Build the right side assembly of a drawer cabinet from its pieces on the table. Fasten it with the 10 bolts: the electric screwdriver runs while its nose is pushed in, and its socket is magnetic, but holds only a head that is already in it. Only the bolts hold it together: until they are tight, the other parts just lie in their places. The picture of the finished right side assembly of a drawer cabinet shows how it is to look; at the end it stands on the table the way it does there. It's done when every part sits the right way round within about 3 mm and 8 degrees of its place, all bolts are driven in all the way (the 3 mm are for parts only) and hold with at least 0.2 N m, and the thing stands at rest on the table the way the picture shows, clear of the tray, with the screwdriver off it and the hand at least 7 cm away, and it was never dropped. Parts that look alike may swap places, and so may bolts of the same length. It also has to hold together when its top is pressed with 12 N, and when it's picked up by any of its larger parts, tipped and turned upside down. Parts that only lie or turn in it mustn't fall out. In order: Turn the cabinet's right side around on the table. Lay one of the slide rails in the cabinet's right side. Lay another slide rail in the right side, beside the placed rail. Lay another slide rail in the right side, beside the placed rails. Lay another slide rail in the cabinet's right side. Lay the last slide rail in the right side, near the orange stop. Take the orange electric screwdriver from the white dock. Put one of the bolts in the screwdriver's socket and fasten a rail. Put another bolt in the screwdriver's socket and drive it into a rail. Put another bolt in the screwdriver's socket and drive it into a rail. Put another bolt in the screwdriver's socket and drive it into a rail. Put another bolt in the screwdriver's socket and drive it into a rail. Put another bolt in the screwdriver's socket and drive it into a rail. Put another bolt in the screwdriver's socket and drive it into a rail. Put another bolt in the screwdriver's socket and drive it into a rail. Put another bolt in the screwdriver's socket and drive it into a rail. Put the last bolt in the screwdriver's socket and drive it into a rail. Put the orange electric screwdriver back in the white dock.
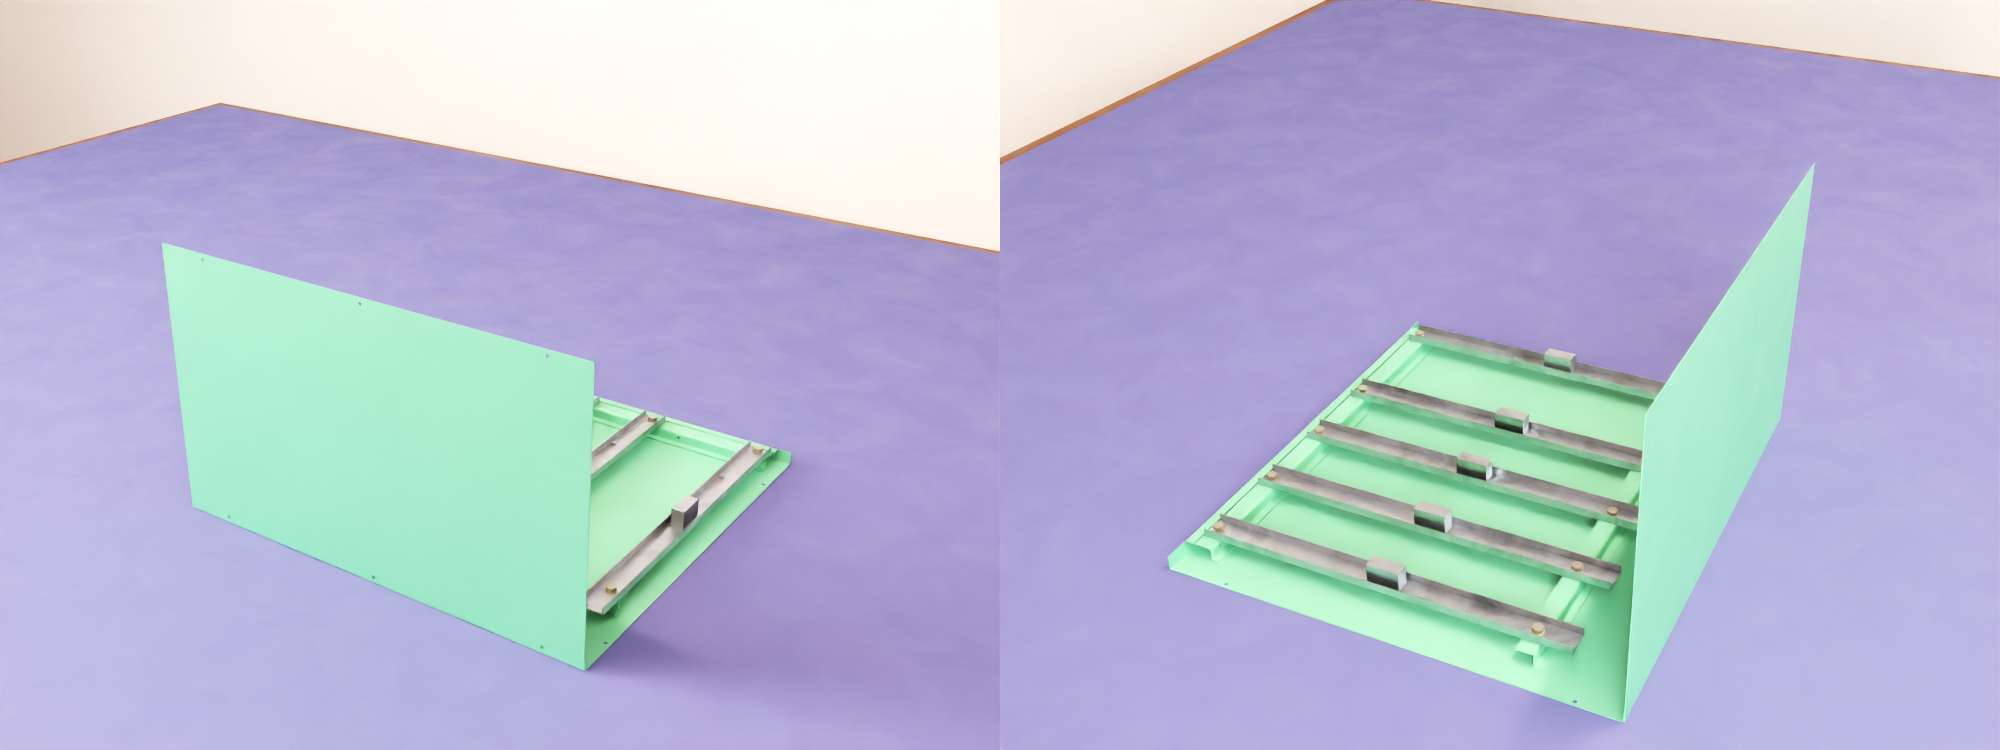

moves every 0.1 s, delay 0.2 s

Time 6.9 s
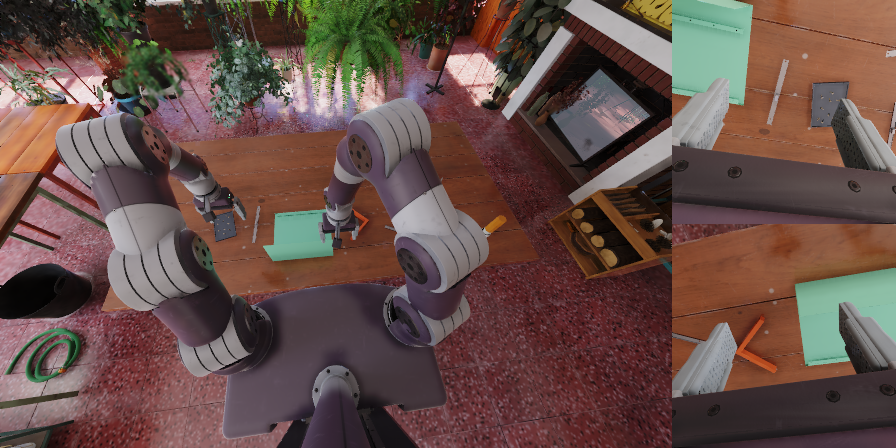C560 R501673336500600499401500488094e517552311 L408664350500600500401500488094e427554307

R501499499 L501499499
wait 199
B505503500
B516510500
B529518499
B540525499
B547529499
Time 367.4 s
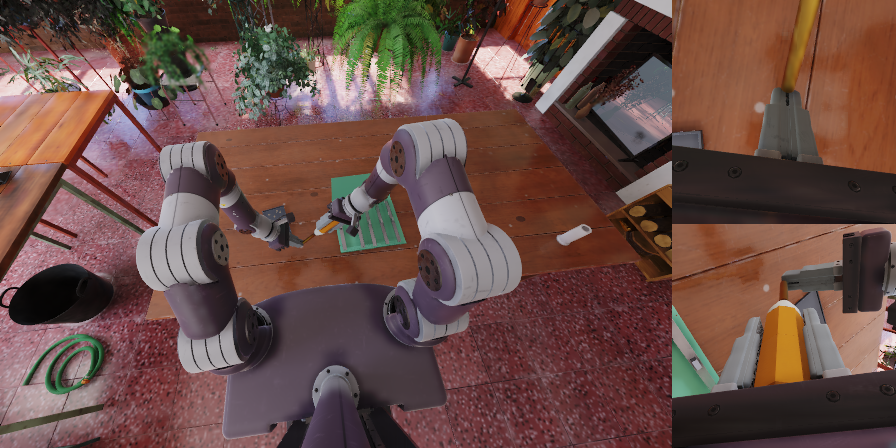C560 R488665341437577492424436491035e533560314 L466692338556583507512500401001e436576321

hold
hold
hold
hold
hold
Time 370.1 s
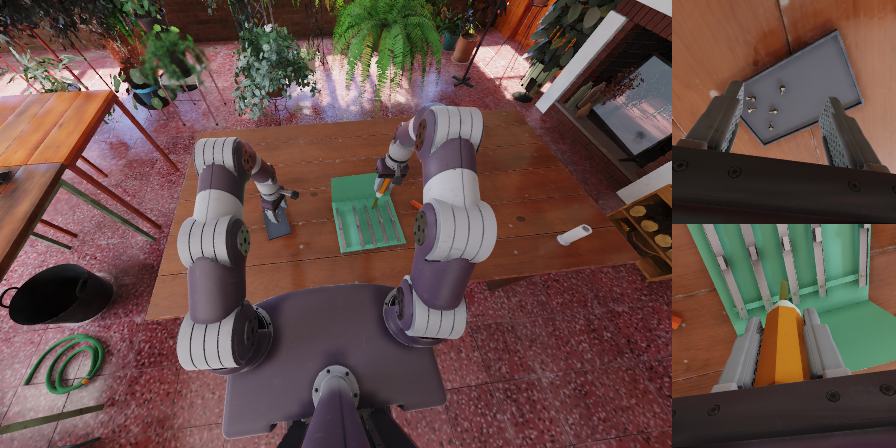C560 R547666388493600498401493488035e547567331 L441695373500600500465500406070e444582331

R522506517502501495500
R512508509502500497500
R504505503501500498500
hold
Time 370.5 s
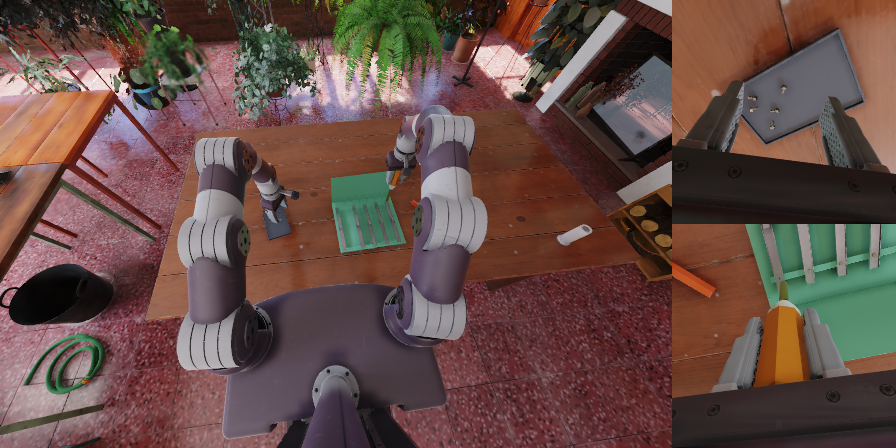C560 R555670395499600500401499488035e550574336 L441695373500600500465500406070e444581331

R499498499
hold
hold
hold
hold
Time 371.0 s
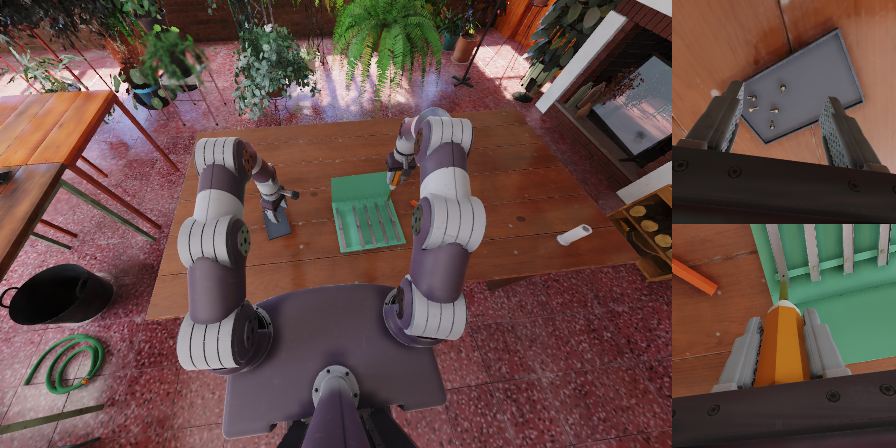C560 R555670395500600500401500489035e549575337 L441695373500600500466500406070e444581331

hold
hold
hold
hold
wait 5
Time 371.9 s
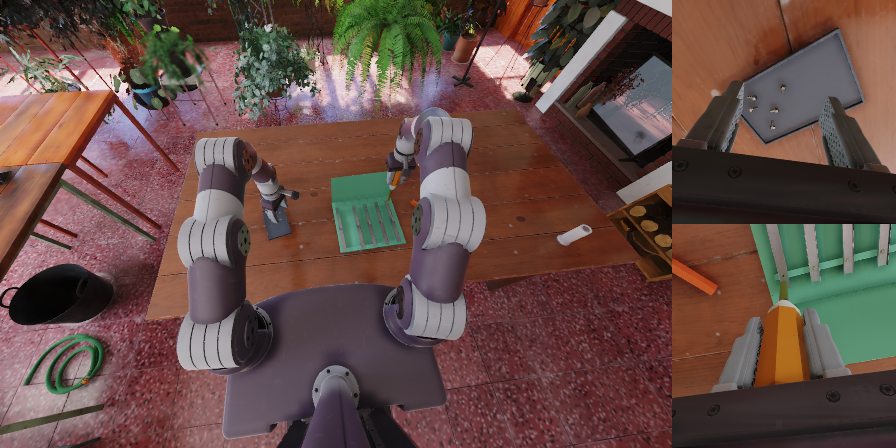C560 R555670395500600500401500489035e550575337 L441695373500600500466500406070e444582331

hold
hold
hold
hold
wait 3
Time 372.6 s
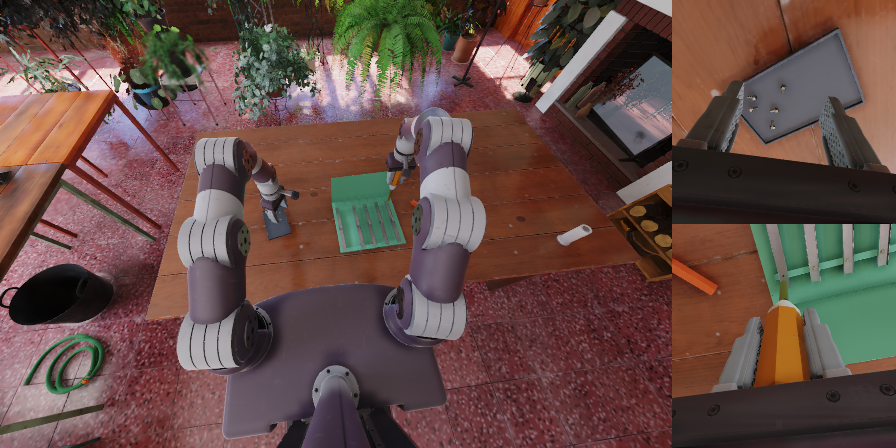C560 R555670395500600500401500489035e550575337 L441695373500600500466500406070e444582331

hold
hold
hold
hold
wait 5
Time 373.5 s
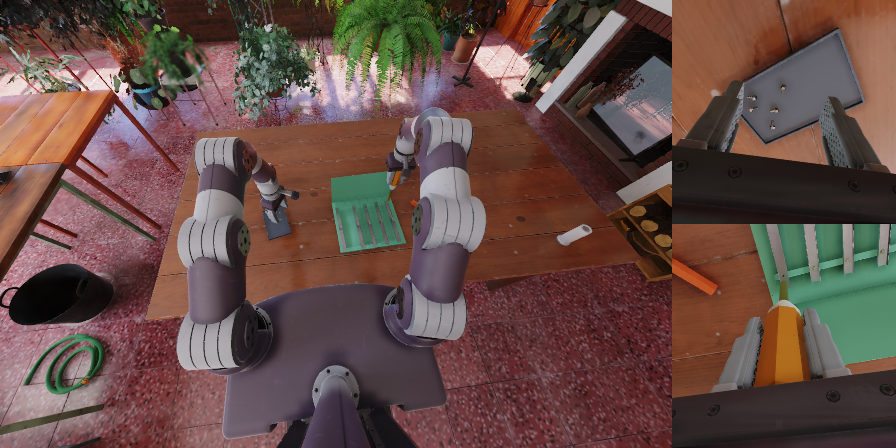C560 R555670395500600500401500489035e550575337 L441695373500600500466500406070e444582331

hold
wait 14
R500499498 L498502499500500500460
R500501496 L495510501500500500460
R500503495 L492516502500500500460
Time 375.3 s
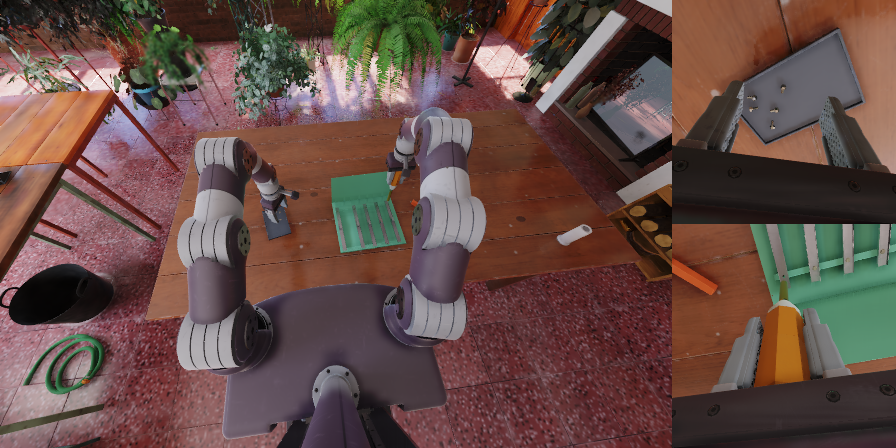C560 R555670395500600500401500489035e550575337 L441695374500600500466500406070e444582331

R499505497 L491519502500499500469
R499505499 L492518501
R499504499 L494515500
R499502499 L497512500
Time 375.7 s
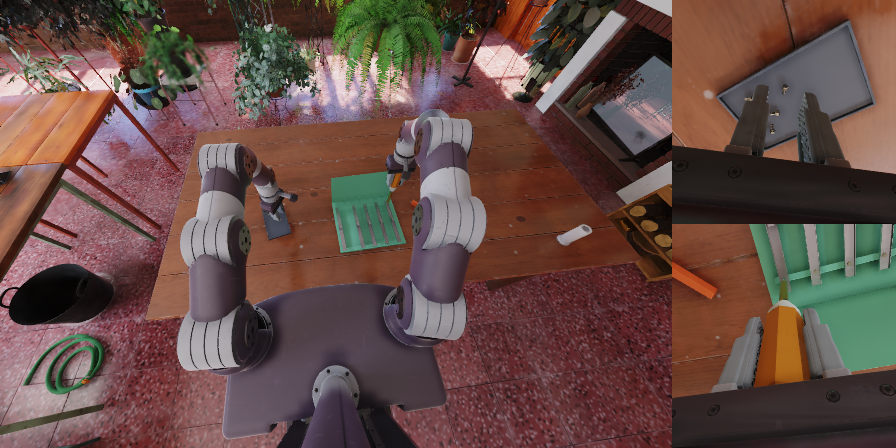C560 R555673394500600500401500489035e550576337 L438702375500600499466499406008e442589333

R500501498 L499509499
R500500498 L499507499
R500500498 L499505499
L500504499
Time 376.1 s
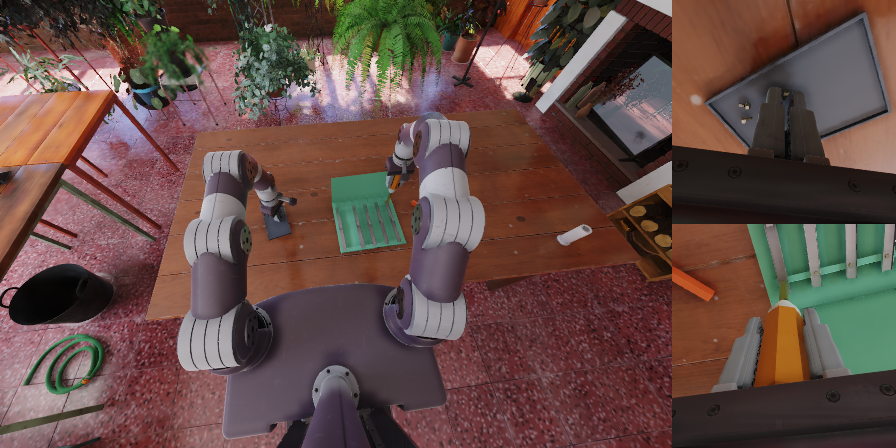C560 R555675394500600500401500489035e550576337 L437707375500600499466499406008e441593334

R500499499
R499499499 L500501499
hold
hold
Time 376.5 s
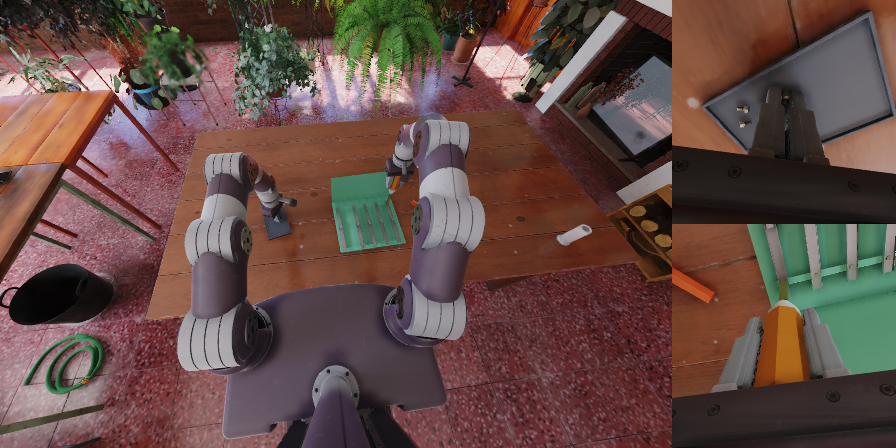C560 R555675394500600500401500489035e550577338 L437708375500600500466500406008e441594335

hold
hold
hold
R500498499
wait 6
R500499499
R500501499
R500502499
R500503499
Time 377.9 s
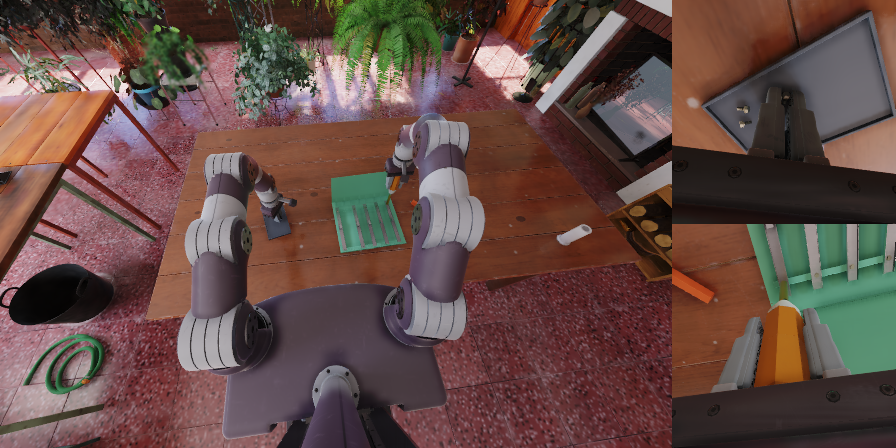C560 R555676394500600500401500489035e550577338 L437708375500600500466500406008e441594335

R500504499
hold
hold
hold
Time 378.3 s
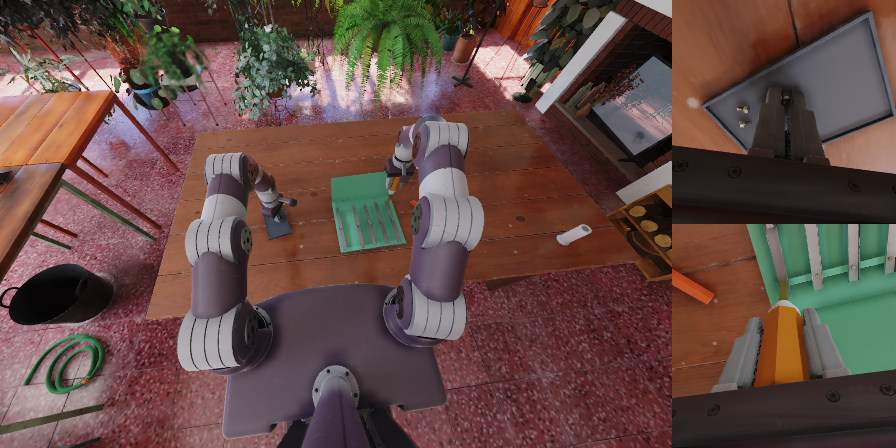C560 R555676395500600500401500489035e550578338 L437708375500600500466500406008e441594335

hold
R500503498
hold
hold
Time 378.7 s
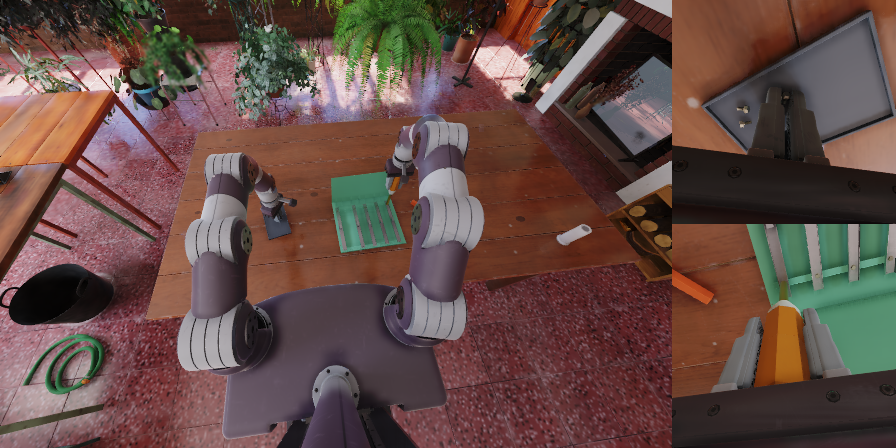C560 R555676395500600500401500489035e550578338 L437708375500600500466500406008e441594335

hold
hold
R500503498
hold
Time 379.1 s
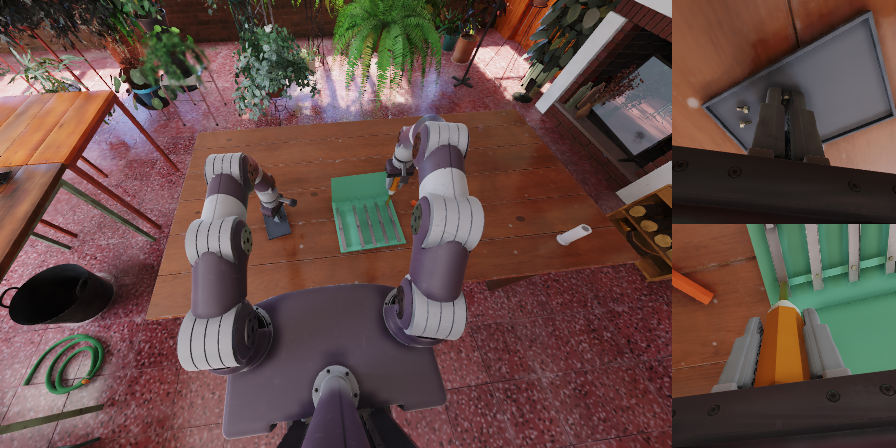C560 R555676395500600500401500489035e550578338 L437708375500600500466500406008e441594335

R500503499
hold
R499503499
hold
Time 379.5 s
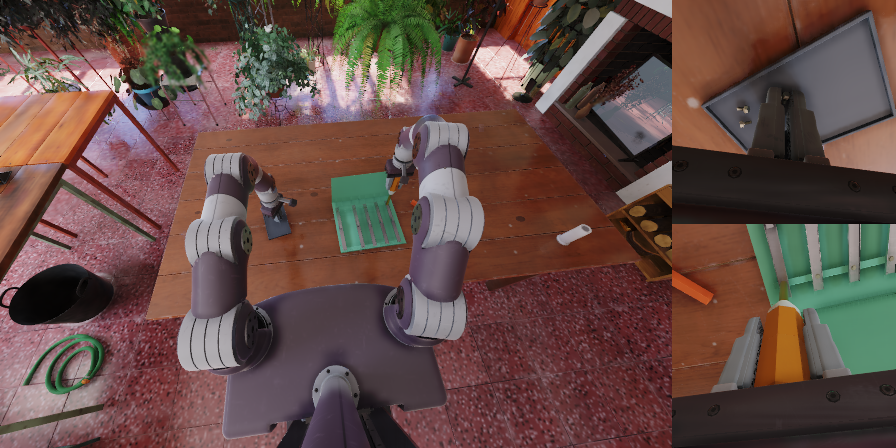C560 R555677395500600500401500489035e550578339 L437708375500600500466500406008e441594335

hold
R499503498
R500503497
hold
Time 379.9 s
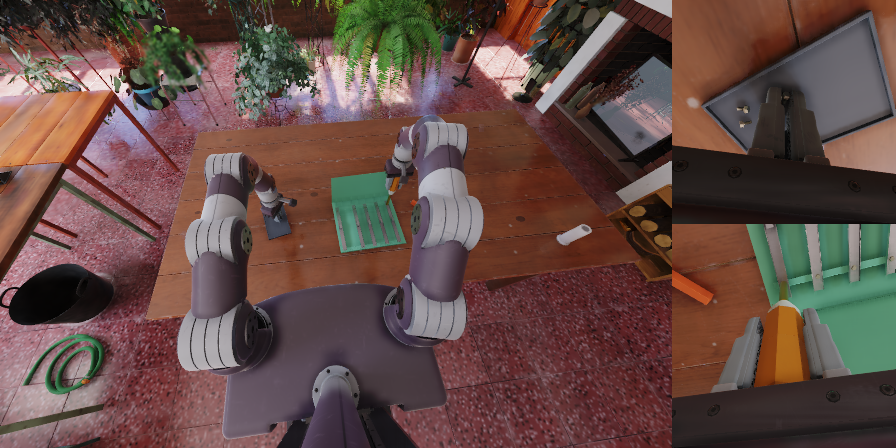C560 R555677395500600500401500489035e550578339 L437708375500600500466500406008e441594335

hold
R501503498
R501503499
hold
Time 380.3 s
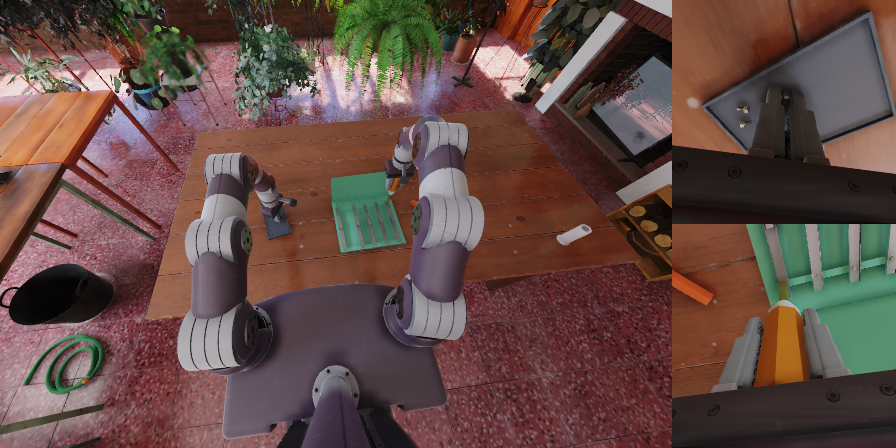C560 R555677394500600501401500489035e550578338 L437708375500600500466500406008e441594335

R500503499
hold
R499502498
hold
